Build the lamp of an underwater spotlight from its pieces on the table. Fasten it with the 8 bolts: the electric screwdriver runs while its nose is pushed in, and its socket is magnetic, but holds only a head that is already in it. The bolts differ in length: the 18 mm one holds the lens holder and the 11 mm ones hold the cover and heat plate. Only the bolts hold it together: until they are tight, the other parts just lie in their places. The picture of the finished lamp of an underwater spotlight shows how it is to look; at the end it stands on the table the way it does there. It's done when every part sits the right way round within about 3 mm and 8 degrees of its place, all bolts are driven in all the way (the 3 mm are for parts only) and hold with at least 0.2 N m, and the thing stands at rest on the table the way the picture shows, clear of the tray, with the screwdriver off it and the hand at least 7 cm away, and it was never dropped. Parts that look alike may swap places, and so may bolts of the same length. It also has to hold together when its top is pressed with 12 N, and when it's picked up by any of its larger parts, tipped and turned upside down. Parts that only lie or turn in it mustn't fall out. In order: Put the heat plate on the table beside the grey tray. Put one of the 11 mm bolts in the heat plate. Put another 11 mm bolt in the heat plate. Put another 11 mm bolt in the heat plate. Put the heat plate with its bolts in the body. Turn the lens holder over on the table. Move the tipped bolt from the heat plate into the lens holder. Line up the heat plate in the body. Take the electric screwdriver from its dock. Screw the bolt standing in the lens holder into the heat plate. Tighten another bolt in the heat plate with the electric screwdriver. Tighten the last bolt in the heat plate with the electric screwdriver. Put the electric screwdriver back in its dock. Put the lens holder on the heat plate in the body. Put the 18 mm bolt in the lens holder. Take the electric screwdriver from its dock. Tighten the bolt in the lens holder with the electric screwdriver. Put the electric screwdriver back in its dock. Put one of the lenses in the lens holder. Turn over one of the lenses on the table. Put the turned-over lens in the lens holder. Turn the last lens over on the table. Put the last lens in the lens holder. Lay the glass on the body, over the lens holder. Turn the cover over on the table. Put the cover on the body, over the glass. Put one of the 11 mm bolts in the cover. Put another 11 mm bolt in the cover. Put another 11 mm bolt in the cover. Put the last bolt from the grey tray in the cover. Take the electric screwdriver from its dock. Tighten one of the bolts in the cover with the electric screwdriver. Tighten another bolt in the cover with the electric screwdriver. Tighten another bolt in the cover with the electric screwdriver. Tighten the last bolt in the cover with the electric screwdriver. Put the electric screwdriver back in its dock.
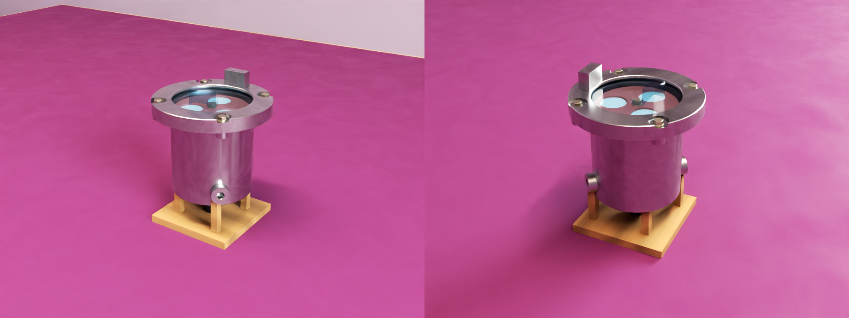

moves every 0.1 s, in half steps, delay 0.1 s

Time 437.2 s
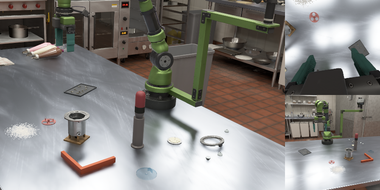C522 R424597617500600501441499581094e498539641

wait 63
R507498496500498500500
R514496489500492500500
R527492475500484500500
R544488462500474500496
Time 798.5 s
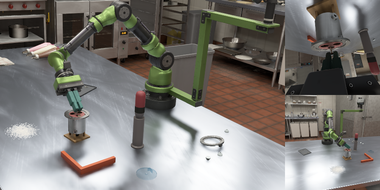C522 R448636551546562436582499558006e478557620

R504500502497500499500
R501500502493500497500
R498500501490500492500
R498498501487500491500
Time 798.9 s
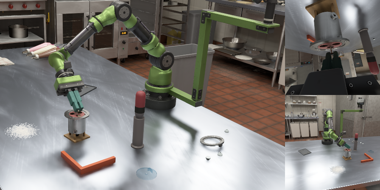C522 R449636552547559434582500558006e477557621

R498500501487500491500
R498500501487500491500
R498502501488500493500
R499502503490500492500
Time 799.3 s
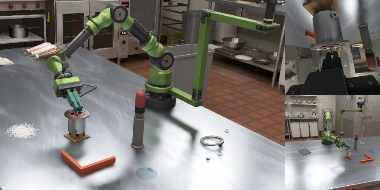C522 R448635552550550429582500558006e474559622

R499504503490500492500
R498504501490500492500
R499504503490500492500
R499504503490500495500
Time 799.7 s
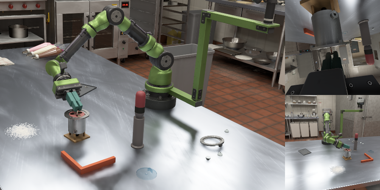C522 R448635552553540425582499558006e470562624

R499504503490500495500
R498506504490500492500
R498506504490500492500
R499506503491500494500
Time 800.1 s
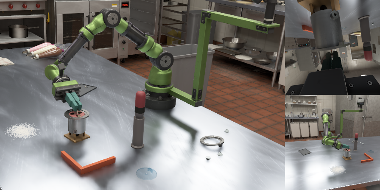C522 R448635553555529422582500558006e466566626

R499506503492500495500
R501506502495500496500
hold
hold
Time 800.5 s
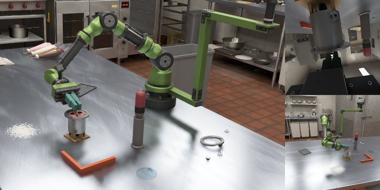C522 R447634554556522420582500557006e464568627

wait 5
R501502502
R503498501504498502500
R502496499510498505500
R501498497516500511500
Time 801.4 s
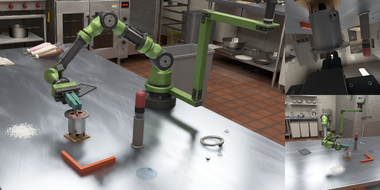C522 R448634554556524421581500558006e465568627

R502500496522500516500
R504502495524500518500
R502504496525500517500
R501504497525500517500
